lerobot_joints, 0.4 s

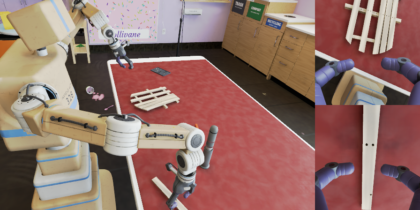R joints 100 39 -120 53 -73 20 80, 474 -467 37, 0 0 -100, 91 41 0, 38, tips 0 -28 131, 0 27 131. L joints 145 45 -118 131 -72 9 -65, 399 289 236, 42 0 -91, 48 -85 22, 38, tips 0 28 130, 0 -27 131. Torso joints 417. Base. Camera 231 -860 758, 25 79 -56, 96 -27 6
{"right_j1.pos": 100.3, "right_j2.pos": 39.5, "right_j3.pos": -120.3, "right_j4.pos": 52.7, "right_j5.pos": -72.7, "right_j6.pos": 19.8, "right_j7.pos": 80.3, "right_grip.pos": 30, "right_thumb_x.pos": 0.0, "right_thumb_y.pos": -27.5, "right_thumb_z.pos": 130.6, "right_index_x.pos": 0.0, "right_index_y.pos": 27.1, "right_index_z.pos": 130.9, "left_j1.pos": 144.6, "left_j2.pos": 45.1, "left_j3.pos": -118.0, "left_j4.pos": 131.4, "left_j5.pos": -71.6, "left_j6.pos": 8.6, "left_j7.pos": -65.0, "left_grip.pos": 30, "left_thumb_x.pos": 0.0, "left_thumb_y.pos": 27.9, "left_thumb_z.pos": 129.9, "left_index_x.pos": 0.0, "left_index_y.pos": -27.2, "left_index_z.pos": 131.2, "t1.pos": 416.8, "forward.pos": 0.0, "left.pos": 0.0, "turn_left.pos": 0.0}

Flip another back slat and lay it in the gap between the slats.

{"right_j1.pos": 94.8, "right_j2.pos": 37.5, "right_j3.pos": -120.1, "right_j4.pos": 48.8, "right_j5.pos": -68.5, "right_j6.pos": 19.7, "right_j7.pos": 80.2, "right_grip.pos": 30, "right_thumb_x.pos": 0.0, "right_thumb_y.pos": -27.5, "right_thumb_z.pos": 130.6, "right_index_x.pos": 0.0, "right_index_y.pos": 26.9, "right_index_z.pos": 130.9, "left_j1.pos": 144.6, "left_j2.pos": 45.1, "left_j3.pos": -118.0, "left_j4.pos": 131.4, "left_j5.pos": -71.6, "left_j6.pos": 8.6, "left_j7.pos": -65.0, "left_grip.pos": 31, "left_thumb_x.pos": 0.0, "left_thumb_y.pos": 28.2, "left_thumb_z.pos": 130.0, "left_index_x.pos": 0.0, "left_index_y.pos": -27.2, "left_index_z.pos": 131.1, "t1.pos": 416.8, "forward.pos": 0.0, "left.pos": -0.2, "turn_left.pos": 0.0}
